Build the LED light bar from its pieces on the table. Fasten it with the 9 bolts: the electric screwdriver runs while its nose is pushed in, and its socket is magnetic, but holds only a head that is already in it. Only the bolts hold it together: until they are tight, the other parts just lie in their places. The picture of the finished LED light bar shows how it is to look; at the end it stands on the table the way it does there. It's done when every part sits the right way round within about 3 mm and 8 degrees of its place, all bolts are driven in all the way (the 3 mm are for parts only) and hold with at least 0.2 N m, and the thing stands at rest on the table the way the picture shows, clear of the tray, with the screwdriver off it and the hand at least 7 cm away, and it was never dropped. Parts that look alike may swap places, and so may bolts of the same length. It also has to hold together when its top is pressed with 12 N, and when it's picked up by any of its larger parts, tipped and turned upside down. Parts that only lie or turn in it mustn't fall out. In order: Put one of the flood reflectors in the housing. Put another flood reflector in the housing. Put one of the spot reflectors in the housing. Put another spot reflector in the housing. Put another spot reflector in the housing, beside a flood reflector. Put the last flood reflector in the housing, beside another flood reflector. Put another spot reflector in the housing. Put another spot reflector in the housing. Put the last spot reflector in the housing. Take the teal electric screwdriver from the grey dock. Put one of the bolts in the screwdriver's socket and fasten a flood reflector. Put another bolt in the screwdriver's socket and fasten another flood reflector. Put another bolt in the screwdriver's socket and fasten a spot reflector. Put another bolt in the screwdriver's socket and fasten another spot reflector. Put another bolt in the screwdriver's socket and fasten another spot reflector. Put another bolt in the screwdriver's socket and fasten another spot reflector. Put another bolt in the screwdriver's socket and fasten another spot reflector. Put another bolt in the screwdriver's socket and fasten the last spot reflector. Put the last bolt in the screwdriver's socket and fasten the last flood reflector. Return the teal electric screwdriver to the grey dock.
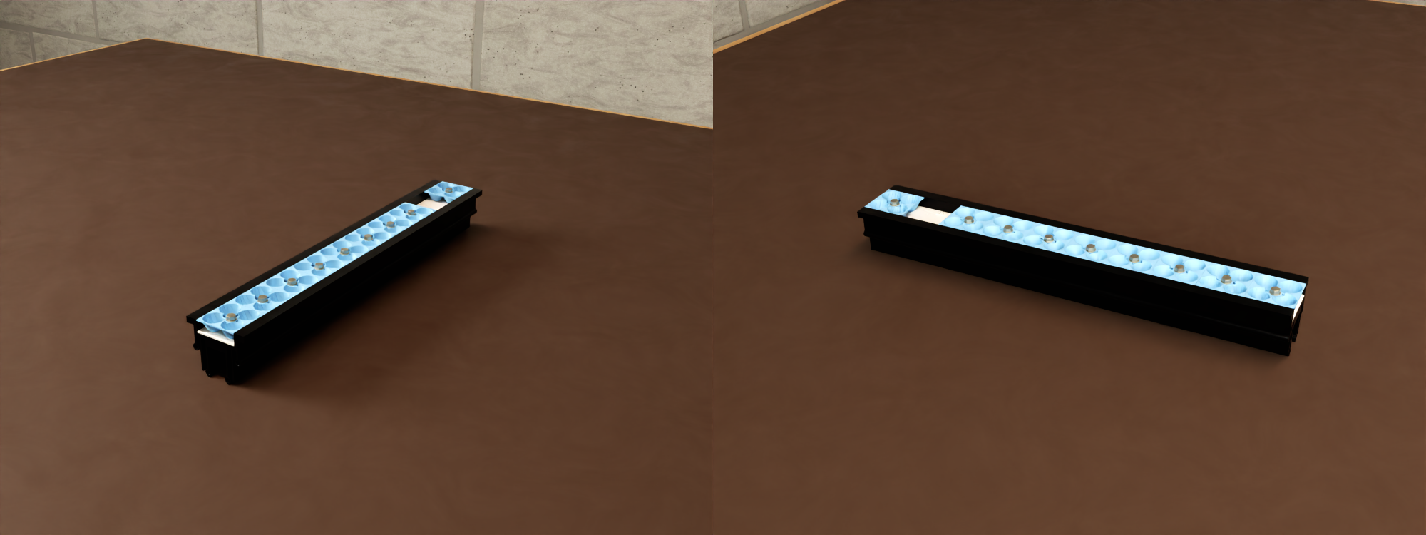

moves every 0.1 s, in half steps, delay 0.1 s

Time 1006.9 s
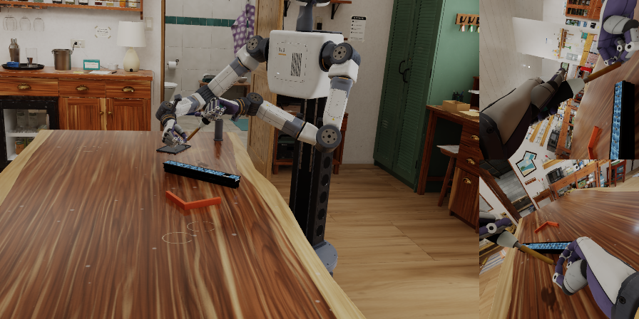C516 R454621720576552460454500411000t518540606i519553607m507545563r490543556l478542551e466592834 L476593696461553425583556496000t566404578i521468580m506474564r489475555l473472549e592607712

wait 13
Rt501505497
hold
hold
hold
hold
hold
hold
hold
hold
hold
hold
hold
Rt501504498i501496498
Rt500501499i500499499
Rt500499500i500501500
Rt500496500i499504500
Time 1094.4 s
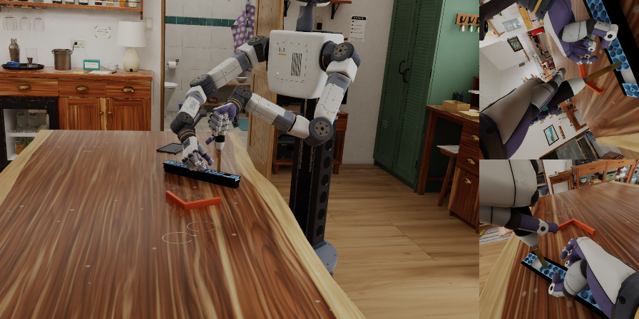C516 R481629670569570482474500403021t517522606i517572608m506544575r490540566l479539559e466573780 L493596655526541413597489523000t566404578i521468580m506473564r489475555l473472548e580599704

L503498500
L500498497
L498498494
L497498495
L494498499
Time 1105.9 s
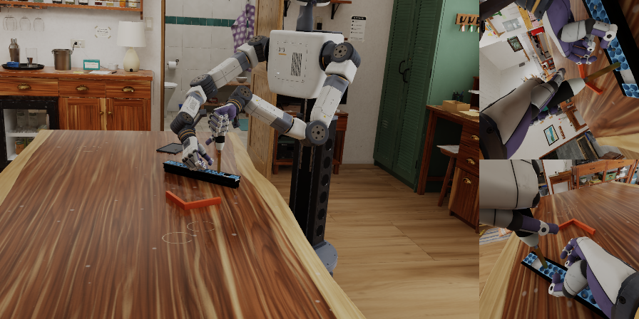C516 R481629670569570482474500403021t517522606i517572608m506544575r490540566l479539559e466573780 L493596655526541413597489523000t566404578i521468580m506473564r489475555l473472548e577603714

hold
hold
L500506500
hold
hold
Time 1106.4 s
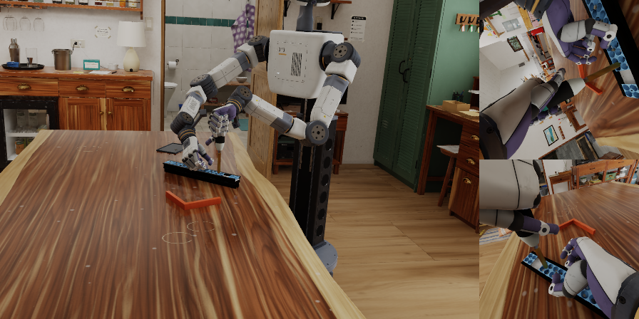C516 R481629670569570482474500403021t517522606i517572608m506544575r490540566l479539559e466573780 L493596655526542413597489523000t566404578i521468580m505473564r489475555l473472548e577603714

hold
hold
L500508500
hold
hold
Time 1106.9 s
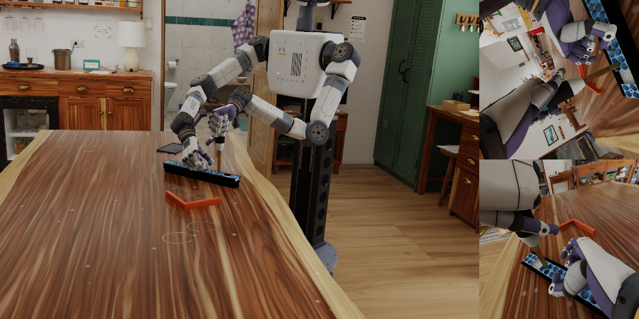C516 R481629670569570482474500403021t517522606i517572608m506544575r490540566l479539559e466573780 L493597655526542413597489523000t566404578i521468580m505473564r489475555l473472548e577603714

hold
hold
hold
L500508500
hold
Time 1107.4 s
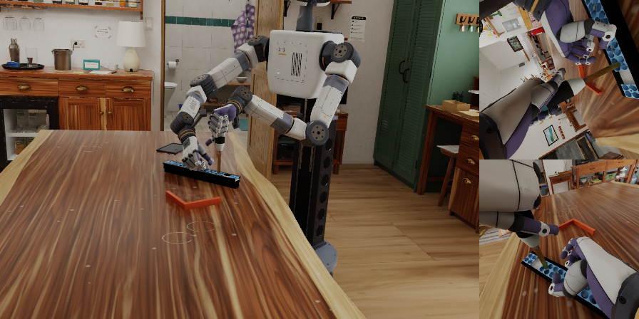C516 R481629670569570482474500403021t517522606i517572608m506544575r490540566l479539559e466573780 L493597655526542413597489523000t566404578i521468580m505473564r489475555l473472548e577603714

hold
hold
hold
hold
L500508500
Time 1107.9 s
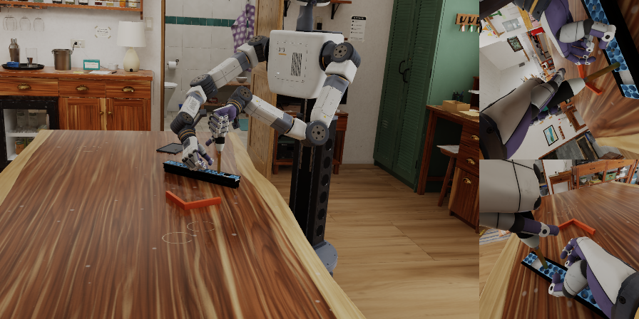C516 R481629670569570482474500403021t517522606i517572608m506544575r490540566l479539559e466573780 L493597655526542413597489523000t566404578i521468580m506473564r489475555l473472548e577603714

hold
hold
hold
hold
L500508500
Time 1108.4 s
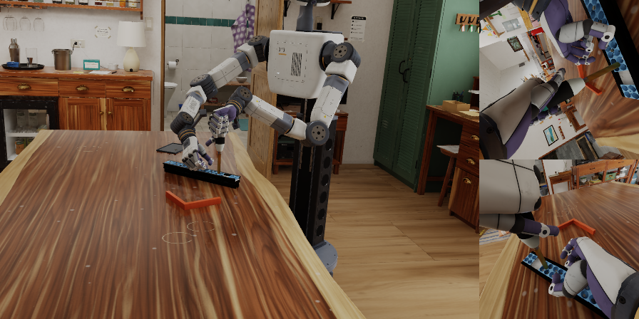C516 R481629670569570482474500403021t517522606i517572608m506544575r490540566l479539559e466573780 L493597655526542413597489523000t566404578i521468580m505473564r489475555l473472548e578603714

hold
hold
hold
hold
L499508498
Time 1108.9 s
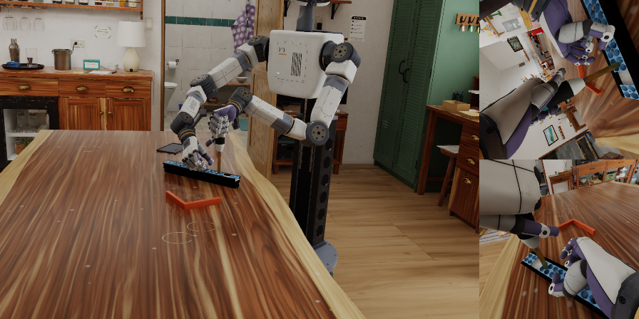C516 R481629670569570482474500403021t517522606i517572608m506544575r490540566l479539559e466573780 L493597655526542413597489523000t566404578i521468580m505473564r489475555l473472548e578603714

hold
hold
hold
hold
hold
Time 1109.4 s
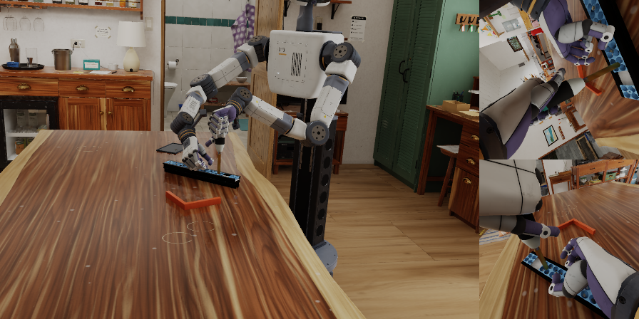C516 R481629670569570482474500403021t517522606i517572608m506544575r490540566l479539559e466573780 L493598655526542413597489523000t566404578i521468580m506474564r489475555l473472548e578603714

Ll500500499
hold
hold
Le488518553
Le487518551
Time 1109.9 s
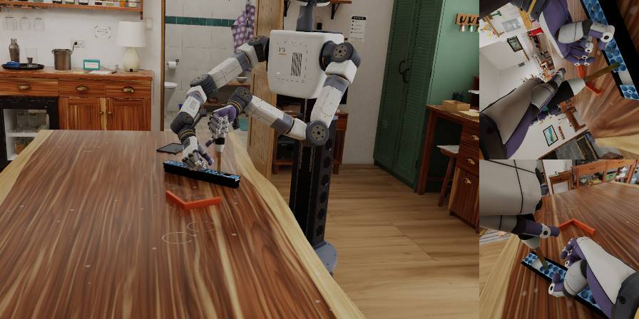C516 R481629670569570482474500403021t517522606i517572608m506544575r490540566l479539559e466573780 L493598655526542413597489523000t566404578i521468580m505474564r489475555l473472548e578603714

hold
L501508502
L500506500
hold
hold
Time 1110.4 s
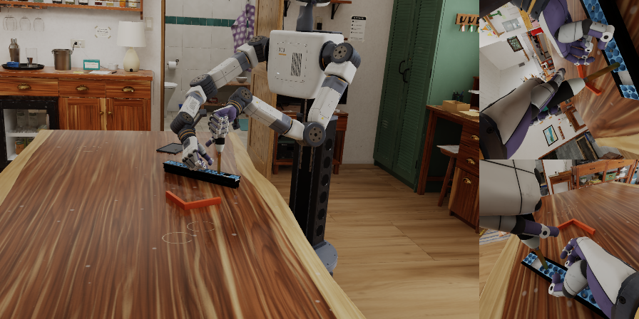C516 R481629670569570482474500403021t517522606i517572608m506544575r490540566l479539559e466573780 L493598655526542413597489523000t566404578i521468580m505474564r489475555l473472548e575605720

hold
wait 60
R496498501 L500506500
R488494501 L500504500e507498493
R472486503 L502502499e511498485
R455476505 L506500498501500504500e516498481
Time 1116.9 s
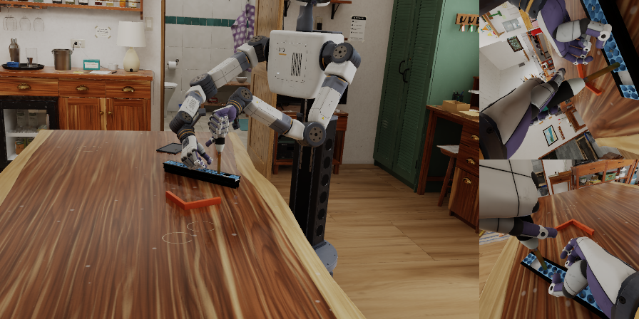C516 R479628670569570482474500403021t517522606i517572608m506544575r490540566l479539559e466573780 L493598655526542413597489523000t566404578i521468580m505474564r489475555l473472548e576605720

R439470511501504502500t501510500i501490500 L513502494504500509500e524502478
R436470521502508503500t500502500i500498499m500500499 L520506490509500516500e536502472
R437480535505516507500t500504499i500496498m500500497r500500498l500500499e454470545 L525508487512498521500e546502468
R436486551507526510500t500504498i500496498r500500497l500500497 L527512483513498522500e549502472
R435492564511534512500i501495499m500500497 L527514483513500522500
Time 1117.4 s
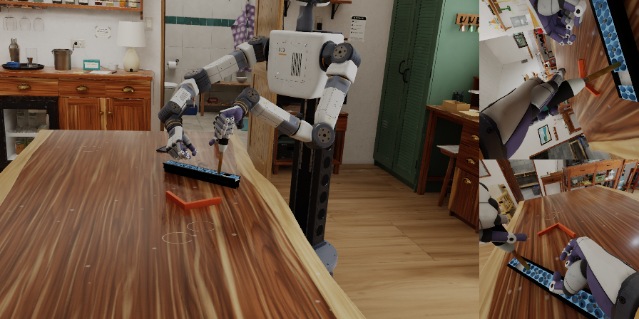C516 R464622676564573478466502406015t517526606i517568606m506544573r490540565l479539559e459568785 L497599653521550416597499523000t566404578i521468580m505474564r489475555l473472548e583605713

R435494571512538513500m500500497r500500497 L527516486513500522500
R439496570512538513500t501503500i501497500m500500497r500500497l501501498 L525518487511500522500
R444496567511534512500t500503500i500497500m500500497l501501498 L523516488511500519500
R448494562510532510500t500503500i500497500m500500497r500500497l501501498e475446547 L521514488510500517500
R446498565511534512500t500503499i500496499m500500497r500500497l500500498 L516512488509500516500
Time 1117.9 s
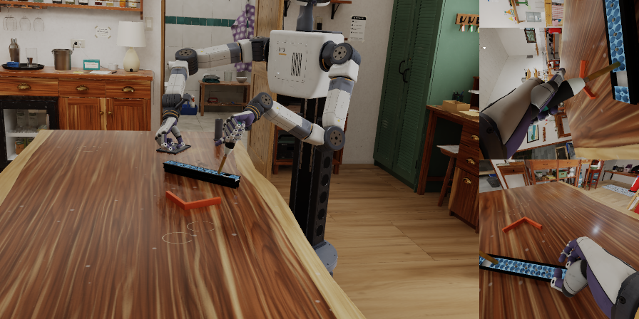C516 R447621693546583468438504422005t518533605i518562606m506544568r490540561l479540555e445549802 L503602649510562422596515524000t566404578i521468580m506473564r489475555l473472548e593607712

R442502573512538513500t501504499m500500497l500500498 L513508491508500514500
R446500575513540515500i501497500m500500497r500501497l500500498 L509500496504500509500
R451498579515542514500t500503500i500497500l500501498 L504492499
R466496580515542511500t499497503i499502503m500500501r500500501l500500501 L501476502
R482496582515542511500m500500507r500499507l500499505 L501462502
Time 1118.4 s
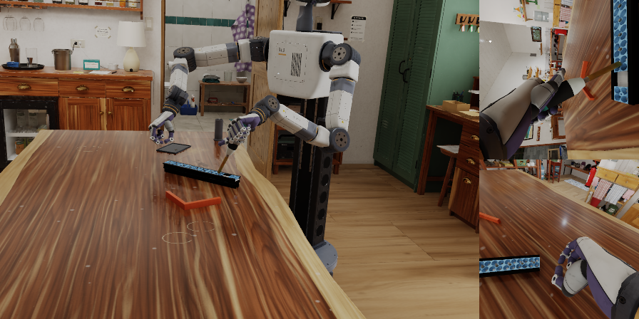C516 R432621714522591466412503452000t518537604i519557606m506544564r491541557l479541552e442548821 L506602648504565424595522524000t566404578i521468580m506473564r489475555l473472548e598608713

R500498586517540507500e498492538 L501442504501506502500
R512500592519540506500 L503424508501516504500
R520500594521538505500t500499500m500500502l500500502 L505418514500528510500
R528502595520538503500m500500502r500500502l500500502 L507422520499536513500
R535502593521540502500m500500502e501496519 L507444527503548515500
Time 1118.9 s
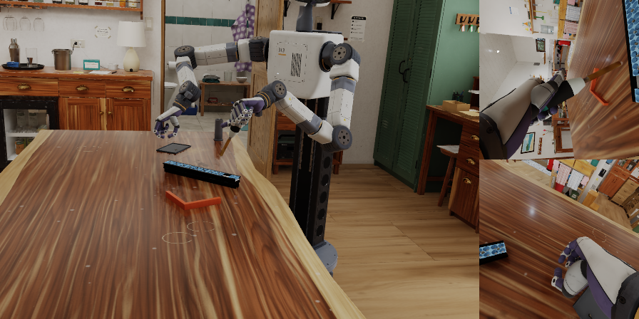C516 R435621738506597476401502486003t517534606i518561608m506543571r491540564l479540558e442547832 L506585651487564425596527507000t566404578i521468580m506473564r489475555l473472548e601604704

R537504589520540500500m500500502l500500502 L509470530504556517500
R530510584520536500500m500500502 L508490529506562518500
R522518580519532499500 L505500528507562520500
R513526570516528498500 L506502525508558519500
R505532558513524498500e501508502 L506506523509552516500e569444456
